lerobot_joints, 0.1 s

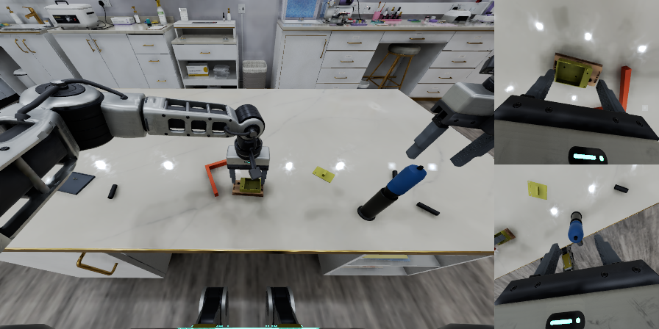R joints 120 81 -101 117 -77 104 -128, 342 -362 1009, 0 0 -100, -26 -97 0, 66. L joints 87 12 -103 88 -93 77 -106, 430 -4 815, 0 0 -100, 5 100 0, 80. Torso joints 358. Base. Head 0 48. Camera 119 0 1230, 67 0 -74, 0 -100 0
{"right_j1.pos": 120.2, "right_j2.pos": 81.2, "right_j3.pos": -101.3, "right_j4.pos": 116.8, "right_j5.pos": -77.2, "right_j6.pos": 104.3, "right_j7.pos": -128.2, "right_grip.pos": 60, "left_j1.pos": 86.7, "left_j2.pos": 11.9, "left_j3.pos": -102.6, "left_j4.pos": 87.7, "left_j5.pos": -93.0, "left_j6.pos": 76.6, "left_j7.pos": -106.2, "left_grip.pos": 72, "t1.pos": 358.5, "forward.pos": 0.0, "left.pos": 0.0, "turn_left.pos": 0.0, "pan.pos": 0.0, "tilt.pos": 48.0}

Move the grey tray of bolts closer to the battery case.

{"right_j1.pos": 120.2, "right_j2.pos": 81.2, "right_j3.pos": -101.2, "right_j4.pos": 116.8, "right_j5.pos": -77.2, "right_j6.pos": 104.3, "right_j7.pos": -128.1, "right_grip.pos": 60, "left_j1.pos": 88.7, "left_j2.pos": 18.6, "left_j3.pos": -102.0, "left_j4.pos": 93.0, "left_j5.pos": -92.2, "left_j6.pos": 77.7, "left_j7.pos": -102.9, "left_grip.pos": 72, "t1.pos": 358.4, "forward.pos": 0.0, "left.pos": 0.0, "turn_left.pos": 0.0, "pan.pos": 0.0, "tilt.pos": 47.9}
